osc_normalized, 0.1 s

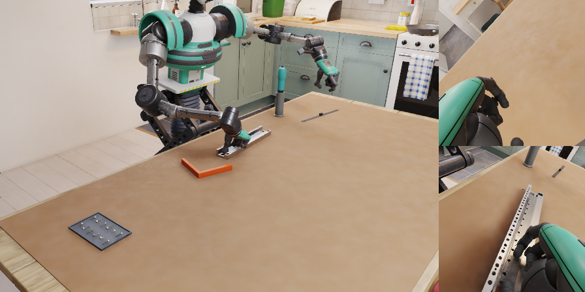R 435 -216 13, -31 2 -95, -7 100 5, 22, tips 16 21 107, 17 71 108, 6 45 63, -10 43 56, -22 42 51. L 518 333 142, 0 0 -100, -97 25 0, 29, tips 16 -17 107, 16 -77 108, 7 -44 74, -10 -40 66, -21 -39 60. Base. Camera 1334 -1307 658, -60 69 -41, 75 66 1

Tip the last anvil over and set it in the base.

[0.000, 0.000, 0.002, 0.000, 0.000, 0.000, 0.86, 0.000, 0.000, 0.000, 0.000, 0.000, 0.000, 0.000, 0.000, 0.000, 0.000, 0.000, 0.000, 0.000, 0.000, 0.000, 0.000, 0.000, 0.000, 0.000, 0.000, 0.000, 0.40, 0.000, 0.000, 0.000, 0.000, 0.000, 0.000, 0.000, 0.000, 0.000, 0.000, 0.000, 0.000, 0.000, 0.000, 0.000, 0.000, 0.000, 0.000]
